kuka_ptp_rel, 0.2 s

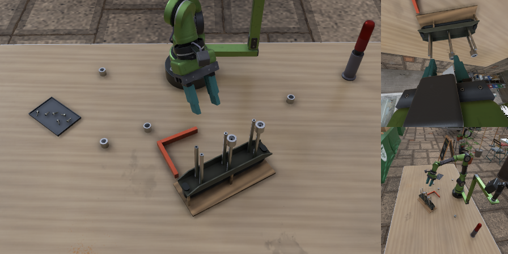R joints -12 -5 -12 113 4 57 121, 391 48 266, 41 26 -88, -55 84 -1, 44. Camera 1025 34 956, -63 -2 -78, -1 100 -2

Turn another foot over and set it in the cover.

PTP_REL {A1 1.68, A2 1.23, A3 -1.14, A4 -3.58, A5 -12.88, A6 15.17, A7 -6.22}
